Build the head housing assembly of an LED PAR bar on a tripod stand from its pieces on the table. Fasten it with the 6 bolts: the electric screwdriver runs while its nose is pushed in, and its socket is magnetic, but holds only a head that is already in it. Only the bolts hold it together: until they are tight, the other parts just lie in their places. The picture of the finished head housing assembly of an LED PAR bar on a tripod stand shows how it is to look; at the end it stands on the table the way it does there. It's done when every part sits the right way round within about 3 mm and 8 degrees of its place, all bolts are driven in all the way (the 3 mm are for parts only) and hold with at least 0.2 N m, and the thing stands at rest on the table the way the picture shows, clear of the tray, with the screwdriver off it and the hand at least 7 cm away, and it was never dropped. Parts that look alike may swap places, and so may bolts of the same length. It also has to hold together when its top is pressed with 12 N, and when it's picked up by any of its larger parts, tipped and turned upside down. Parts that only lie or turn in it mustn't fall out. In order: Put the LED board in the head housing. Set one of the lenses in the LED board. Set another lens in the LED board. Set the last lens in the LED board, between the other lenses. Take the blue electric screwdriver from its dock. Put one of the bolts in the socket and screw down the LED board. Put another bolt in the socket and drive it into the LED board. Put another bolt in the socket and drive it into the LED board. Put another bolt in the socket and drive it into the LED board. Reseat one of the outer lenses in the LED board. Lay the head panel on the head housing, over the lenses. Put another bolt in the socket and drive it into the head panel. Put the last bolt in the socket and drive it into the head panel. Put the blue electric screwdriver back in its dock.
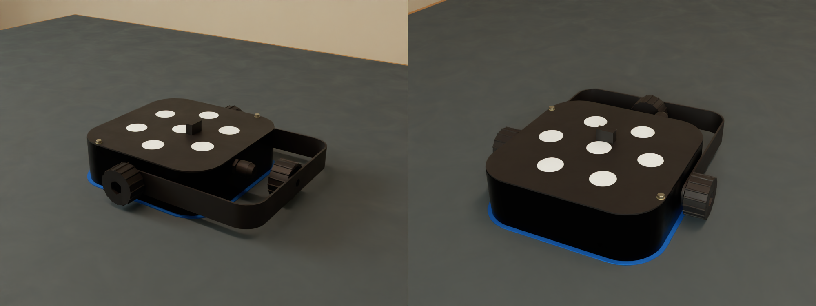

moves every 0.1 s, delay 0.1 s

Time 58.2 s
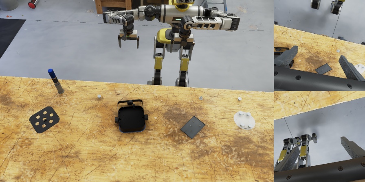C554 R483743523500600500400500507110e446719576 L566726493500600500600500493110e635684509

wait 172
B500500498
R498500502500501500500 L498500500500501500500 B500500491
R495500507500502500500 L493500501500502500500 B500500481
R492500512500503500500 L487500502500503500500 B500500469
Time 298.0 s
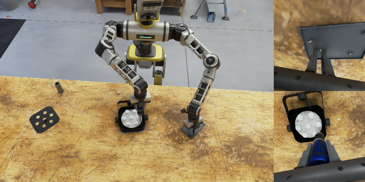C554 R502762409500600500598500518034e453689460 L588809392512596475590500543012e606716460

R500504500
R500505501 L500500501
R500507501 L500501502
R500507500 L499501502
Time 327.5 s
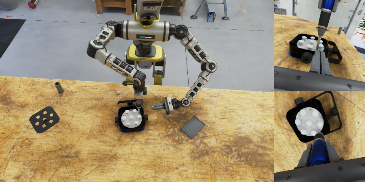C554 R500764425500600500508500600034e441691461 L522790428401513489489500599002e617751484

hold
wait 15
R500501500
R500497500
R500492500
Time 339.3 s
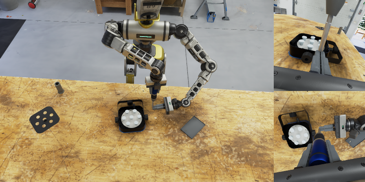C554 R523746428499600500598501517034e463677465 L523790428401513489489500599001e616750484

hold
hold
R501500500
R501499500500496499500
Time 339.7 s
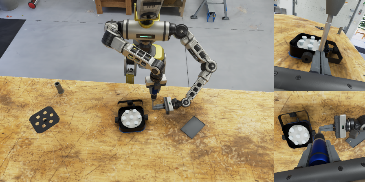C554 R523746428499600500598501517034e463677465 L523790428401513489489500599001e616750484

R500499501500489499500
R500500501500483499500
R501500500500480499500
R501500500500480499500
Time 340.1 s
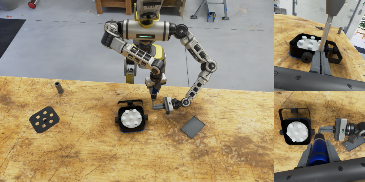C554 R523746428499600499592501539034e463678464 L523790428401513489489500599002e616750484

R500500500500481499500
R500500500500481499500
R500500500500481499500
R501500500500481499500
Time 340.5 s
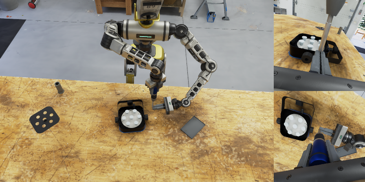C554 R523746428500600500579501561034e462679464 L523790428401513489489500599002e616750485

R501500500500481499500
R501500501500480500500
R500500500500480499500
R500500500500481499500
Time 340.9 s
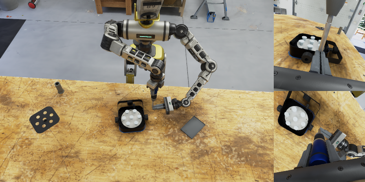C554 R523746428499600500555501584034e461681463 L523790428401513489489500599002e616750484

R501500500500481499500
R501500500500481499500
R501500500500481499500
R500499500500481499500
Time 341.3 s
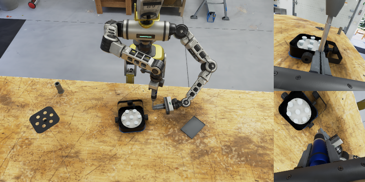C554 R523746428499600500532501595034e460682462 L523790428401513489489500599002e616750485

R500499500500481499500e499501500
R500499500500484499500
R501500500
R501500500500498499500
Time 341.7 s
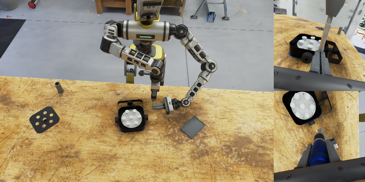C554 R523746428500600500508500600034e460683462 L523790428401513489489500599002e617750485

hold
hold
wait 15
L499500500500500500518
hold
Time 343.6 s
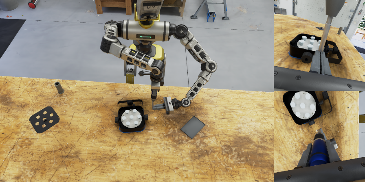C554 R523747428500600500507500600034e460684462 L523790428401513489489500599004e617750485

hold
hold
R500498500 L502501500
R500494500 L505503500500500498500
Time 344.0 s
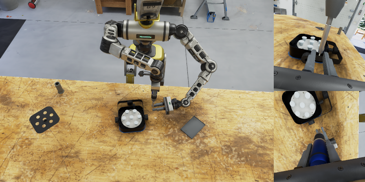C554 R523747428501600500507500600034e460684462 L522790428401513489489500599020e616751484

R499490500 L509504500500500496500
R493487497 L509502497501501491500
R484487493 L507499493502501486520
R471490487 L506496490502500484500
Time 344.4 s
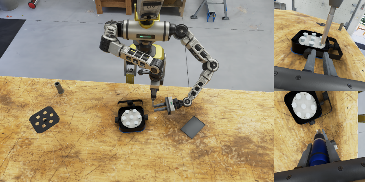C554 R521743427500600500507500600034e459682462 L526791427403523490490500599025e618748484

R461493482 L506494489501500484500e504468484
R454497480 L506493488501500483500
R452501480 L505493487502500483500
R452505480 L505494488502500483500
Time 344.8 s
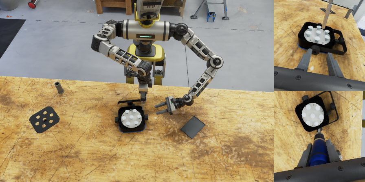C554 R502741418501600500507500600034e445683463 L528789421413549491490499599040e620731475

R453507479 L505493489501500484500
R455511480 L505494490501500484500
R458515482 L505496491502500483500
R467519487 L504496493502500483500
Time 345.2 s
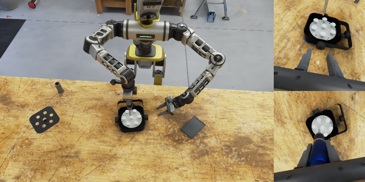C554 R484746410501600500507500600034e436686463 L530786417425566492490500599040e618722470

R478522491 L505497493502499483500
R490520496e498508499 L505498495501499485500
R497518499 L504498496501500488500e487480490
R500514500e501505498
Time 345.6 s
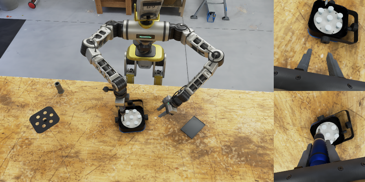C554 R476756407501600500507500600034e432691463 L533785415444583494489500599040e610709463

R500511500 L500499499500500498500e496495498
R500508501
R500499500500500500500
hold
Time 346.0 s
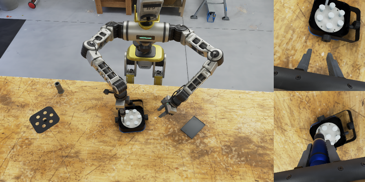C554 R476759407500600500507500600034e432694463 L533785414446584494489500599040e609707462

hold
hold
hold
hold
hold
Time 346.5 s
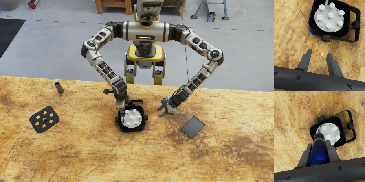C554 R476760407500600500507500600034e432694463 L533785414446584494489500599040e609707462

hold
hold
hold
hold
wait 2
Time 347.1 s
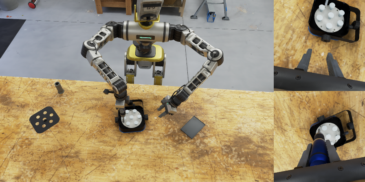C554 R476760407500600500507500600034e432694463 L533785414446584494489500599040e609707462

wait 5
R500500500
R501502500
R501503500
R500504501
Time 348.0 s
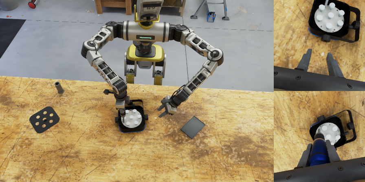C554 R476760407500600500507500600034e432694463 L533785414446584494489500599040e609707462

hold
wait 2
R500502500
hold
hold
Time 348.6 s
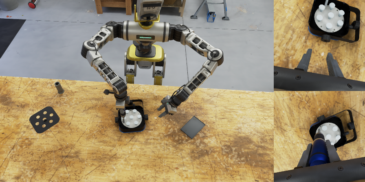C554 R476761407500600500507500600034e432695463 L533785414446584494489500599040e609707462

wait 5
R500501500
R500500500
R500499501
R500501501
R499501500
R500500500
hold
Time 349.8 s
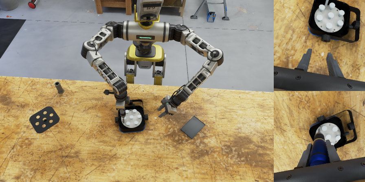C554 R476762407500600500507500600034e432695463 L533785414446584494489500599040e609707462

hold
hold
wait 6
R500499500
hold
